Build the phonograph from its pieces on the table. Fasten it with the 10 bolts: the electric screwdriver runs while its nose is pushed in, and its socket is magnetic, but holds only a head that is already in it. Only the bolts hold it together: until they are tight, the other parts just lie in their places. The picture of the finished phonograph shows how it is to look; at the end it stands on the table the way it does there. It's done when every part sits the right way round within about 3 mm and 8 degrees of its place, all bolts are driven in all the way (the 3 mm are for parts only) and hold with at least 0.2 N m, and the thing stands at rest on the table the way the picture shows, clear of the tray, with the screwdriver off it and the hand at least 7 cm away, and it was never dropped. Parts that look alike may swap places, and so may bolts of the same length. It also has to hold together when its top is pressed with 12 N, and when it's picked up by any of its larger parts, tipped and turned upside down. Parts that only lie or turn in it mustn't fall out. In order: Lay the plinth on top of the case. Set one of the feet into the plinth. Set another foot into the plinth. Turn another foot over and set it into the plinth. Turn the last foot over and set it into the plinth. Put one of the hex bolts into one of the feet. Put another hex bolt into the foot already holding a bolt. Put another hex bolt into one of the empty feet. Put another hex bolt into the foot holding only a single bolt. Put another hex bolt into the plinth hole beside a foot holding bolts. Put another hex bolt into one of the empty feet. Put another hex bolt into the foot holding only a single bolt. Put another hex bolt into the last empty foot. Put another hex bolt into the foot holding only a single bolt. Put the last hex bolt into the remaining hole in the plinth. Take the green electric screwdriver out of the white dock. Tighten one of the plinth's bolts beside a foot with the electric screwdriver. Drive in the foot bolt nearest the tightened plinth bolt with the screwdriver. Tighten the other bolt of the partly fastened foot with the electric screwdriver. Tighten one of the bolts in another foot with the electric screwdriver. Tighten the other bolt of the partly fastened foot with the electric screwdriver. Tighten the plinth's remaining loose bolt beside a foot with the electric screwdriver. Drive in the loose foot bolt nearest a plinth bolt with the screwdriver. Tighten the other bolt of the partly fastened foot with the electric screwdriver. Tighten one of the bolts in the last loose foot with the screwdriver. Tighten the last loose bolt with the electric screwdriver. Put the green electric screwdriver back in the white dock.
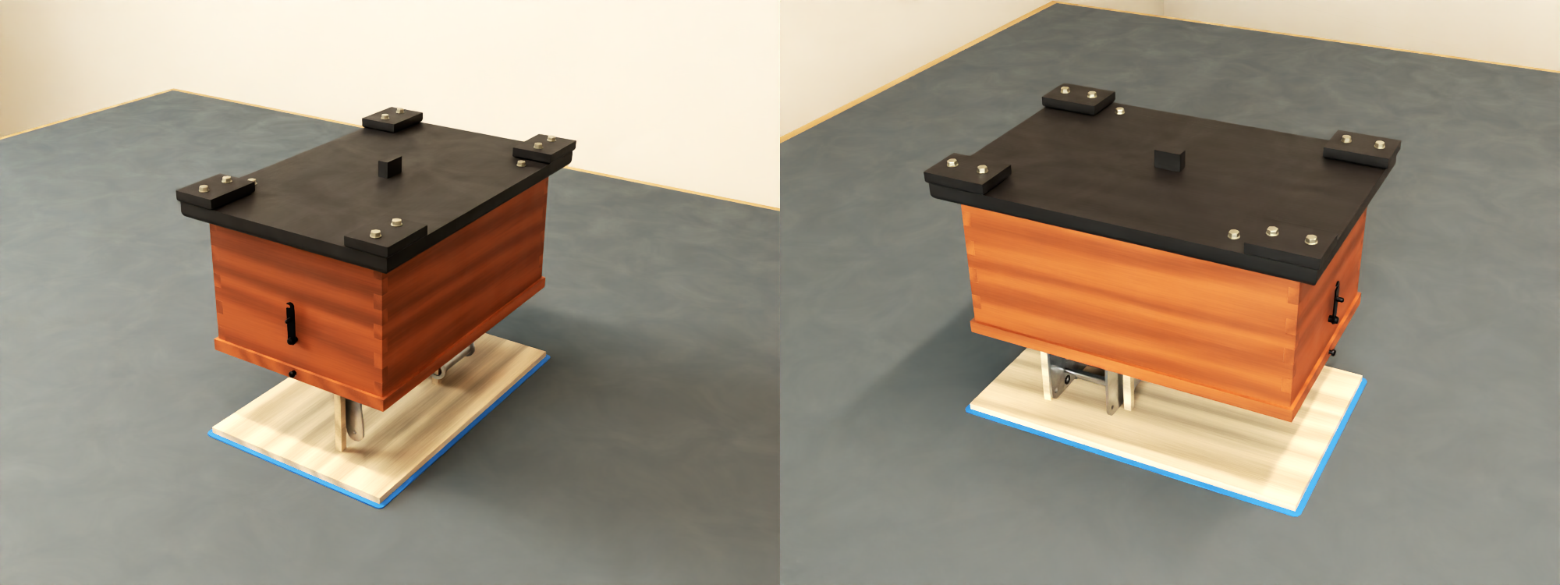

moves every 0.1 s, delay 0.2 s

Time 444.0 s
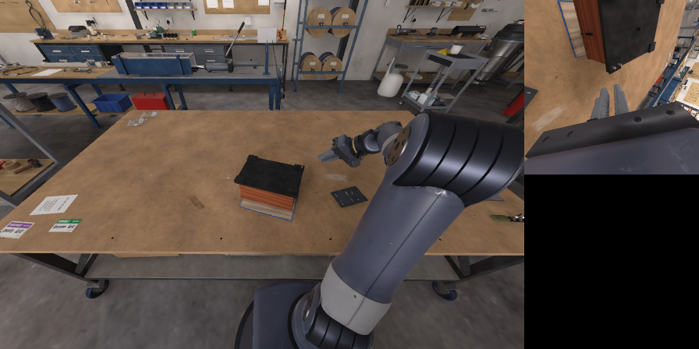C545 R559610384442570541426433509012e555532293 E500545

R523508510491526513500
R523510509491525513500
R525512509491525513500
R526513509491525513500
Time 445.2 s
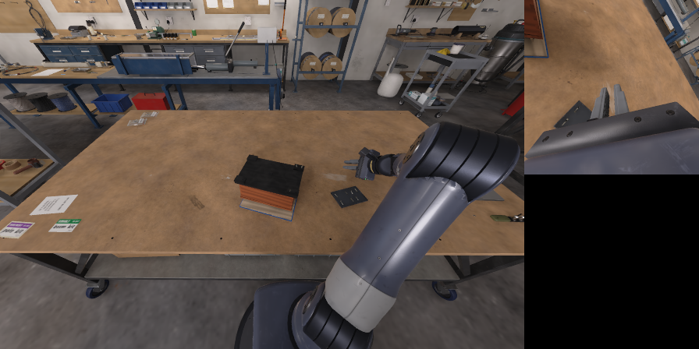C545 R594629394467562571532437571012e569540301 E500545

R527528493493526515500
R527528491494526515500
R527531487494526515500
R526532485493524514500
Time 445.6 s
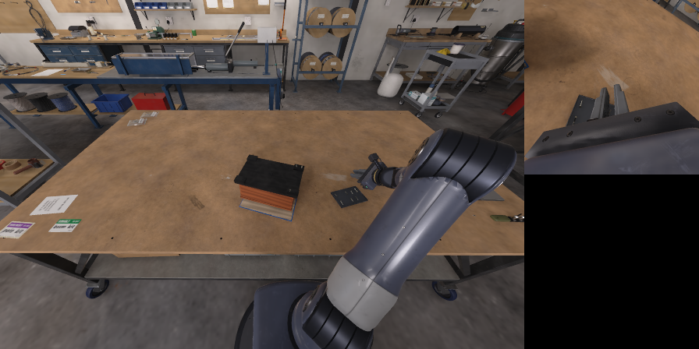C545 R606642392480564575571456556012e575545303 E500545

R523533485494522512500
R519532486495519510500
R513527489496515508500
R508520493498510505500
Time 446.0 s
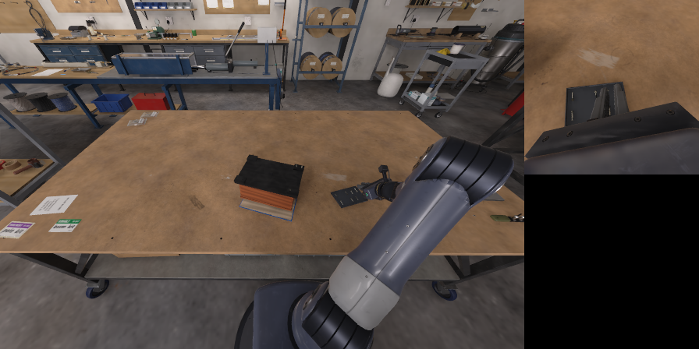C545 R617656385493567573593478529012e582550305 E500545

R505512496499506503500
R502506499
R500502500
hold
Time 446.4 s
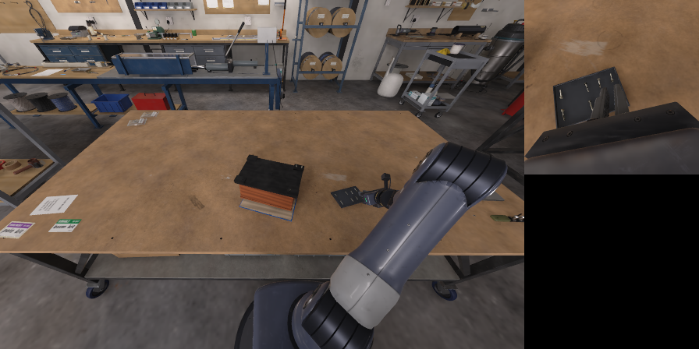C545 R620664383497569572598486517012e586554307 E500545

hold
hold
hold
hold
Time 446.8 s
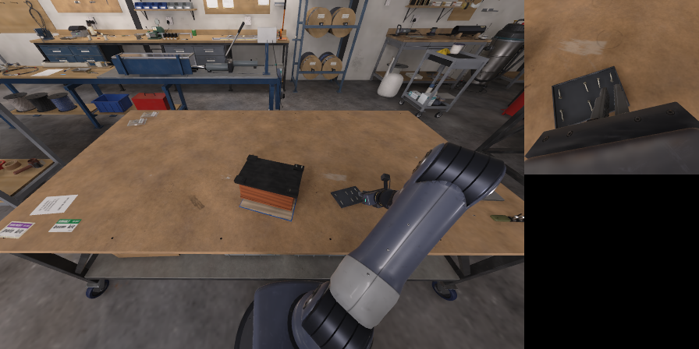C545 R620665383497569572598486517012e586555307 E500545

hold
hold
hold
hold
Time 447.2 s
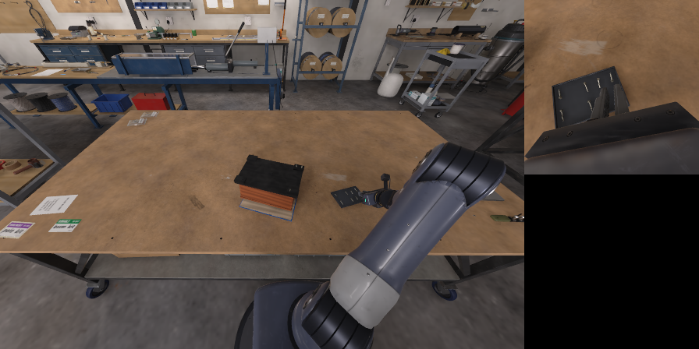C545 R620665383497569572598486517012e586555307 E500545

hold
hold
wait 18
R500500504
R500502509
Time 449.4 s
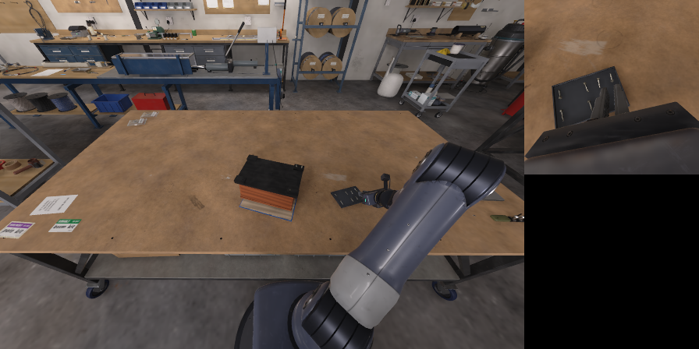C545 R620665383497569572598486517012e586555307 E500545

R499504514
R499505518
R499504516
R499503510
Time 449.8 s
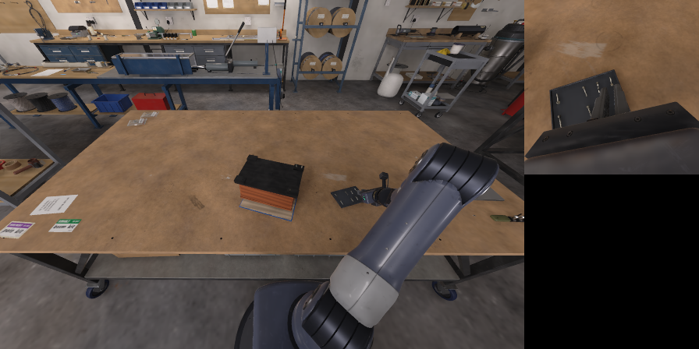C545 R621666387497569572598486517012e586557310 E500545

R499500505
hold
hold
hold
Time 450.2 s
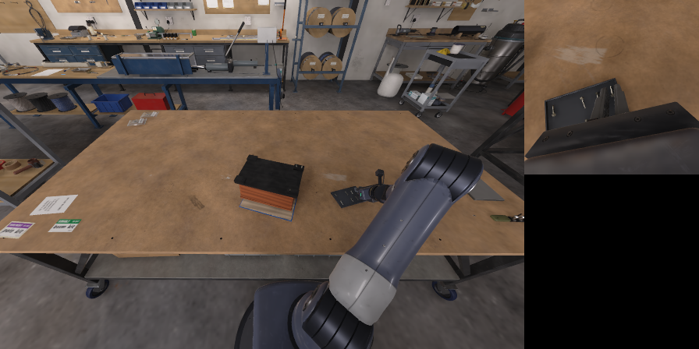C545 R620667392497569572598486517012e586559313 E500545

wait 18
R499501500
R499503500
R499504500
R499503500
